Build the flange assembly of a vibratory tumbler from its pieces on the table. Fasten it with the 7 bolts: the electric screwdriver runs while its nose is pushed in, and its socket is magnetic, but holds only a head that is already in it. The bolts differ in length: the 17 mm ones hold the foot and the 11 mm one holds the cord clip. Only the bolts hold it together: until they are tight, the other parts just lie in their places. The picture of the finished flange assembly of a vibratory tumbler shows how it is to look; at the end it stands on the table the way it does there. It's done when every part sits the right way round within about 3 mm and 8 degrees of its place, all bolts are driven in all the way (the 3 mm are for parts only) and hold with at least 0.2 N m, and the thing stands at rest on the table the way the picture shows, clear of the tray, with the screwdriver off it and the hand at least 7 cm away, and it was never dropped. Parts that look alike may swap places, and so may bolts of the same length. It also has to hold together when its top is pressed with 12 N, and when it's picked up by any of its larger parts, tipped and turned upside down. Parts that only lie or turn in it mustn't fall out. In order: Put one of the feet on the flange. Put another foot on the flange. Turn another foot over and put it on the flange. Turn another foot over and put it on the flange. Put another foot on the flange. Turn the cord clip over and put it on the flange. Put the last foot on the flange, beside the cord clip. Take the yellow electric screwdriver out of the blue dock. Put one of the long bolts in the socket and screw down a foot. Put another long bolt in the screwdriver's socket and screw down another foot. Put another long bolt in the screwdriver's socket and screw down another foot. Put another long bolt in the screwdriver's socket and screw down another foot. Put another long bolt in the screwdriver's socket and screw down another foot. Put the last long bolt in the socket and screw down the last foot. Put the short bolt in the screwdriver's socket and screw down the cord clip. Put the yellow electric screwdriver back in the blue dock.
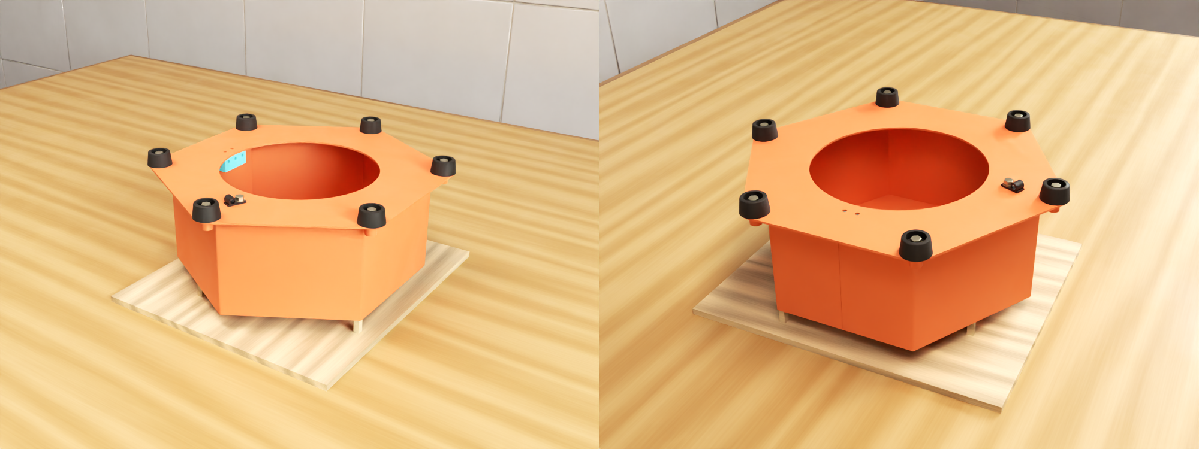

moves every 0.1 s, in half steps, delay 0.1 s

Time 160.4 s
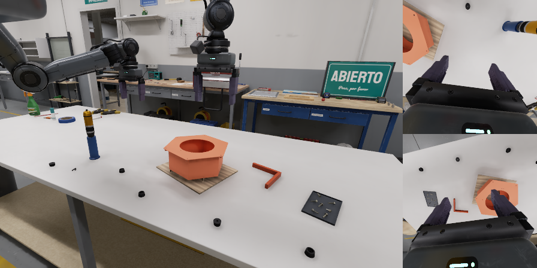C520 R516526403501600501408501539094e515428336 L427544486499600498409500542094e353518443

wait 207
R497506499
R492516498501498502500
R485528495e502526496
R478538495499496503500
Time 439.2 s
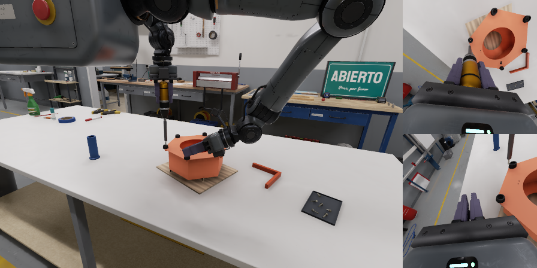C520 R497574404411544509519518597009e570476364 L467539447499600502597500526036e410434473

R587532444484504477500
R587534450484506475500
R591536456486506475500
R598534460486506473500
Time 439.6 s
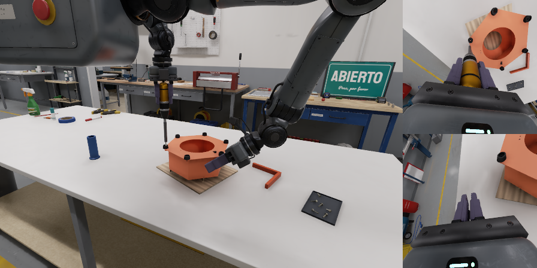C520 R516580392421560507527524593009e569468358 L467540447499600502597500526036e410434474

R600534463486508471500e495484482
R604534467488508471500
R605532475488508469500 L500498500
R603532481488510469500
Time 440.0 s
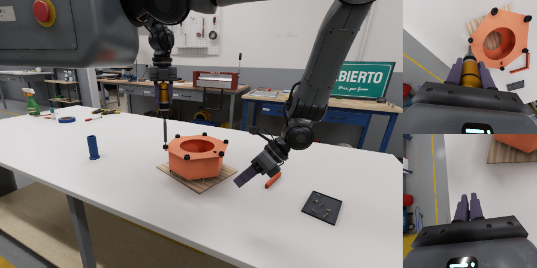C520 R538587384436577504537526589009e568464355 L467540447499600502597500526036e410435473

R604532489490510469500
R606530493490508467500
R606528497490508465500
R606528501490510465500
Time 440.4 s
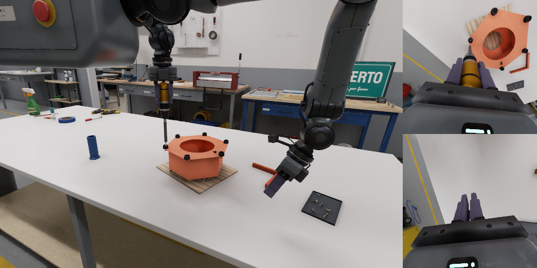C520 R560592381457590501550522584009e568464355 L467540447499600502597500526036e410435473

R606528503492510464500
R609528505494510464500
R605526507494510464500
R603522509494510466500
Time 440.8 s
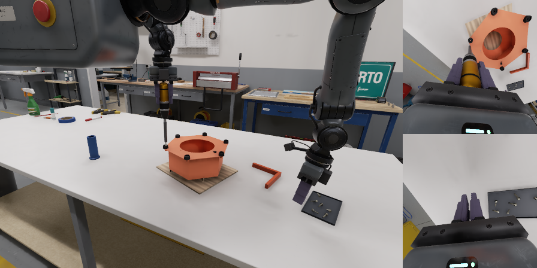C520 R583598382482598498561513578009e569467357 L467540447499600502597500526036e410435473

R591522510496508470500
R573522509496506474500
R547524507499504482500
R518526505499502492500
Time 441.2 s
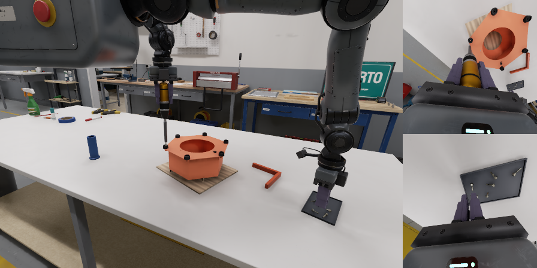C520 R600603384502600495567502574009e570473361 L467540447499600502597500526036e410435473

R504518500
R500508500
hold
hold
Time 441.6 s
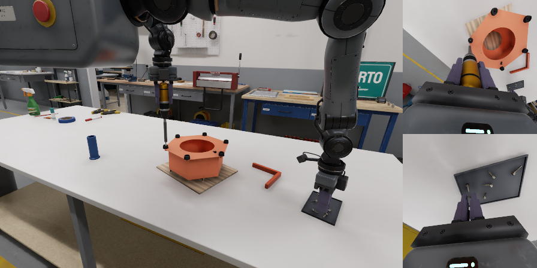C520 R601606384504600495567501574009e570476363 L467540447499600502597500526036e410435473

hold
hold
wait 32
L500498502
R494508504500502500500 L499500508
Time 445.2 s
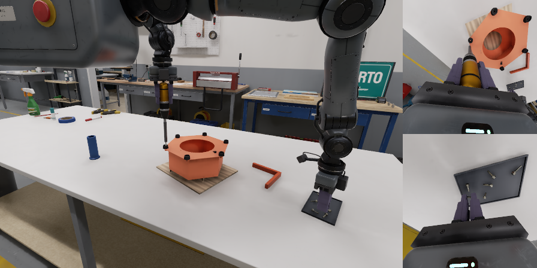C520 R601606384504600495567501574009e570476363 L467540447499600502597500526036e410435473

R491518509 L495504516
R491520509500502500500 L493504520
R494514504 L495504520
R500508502 L499504512
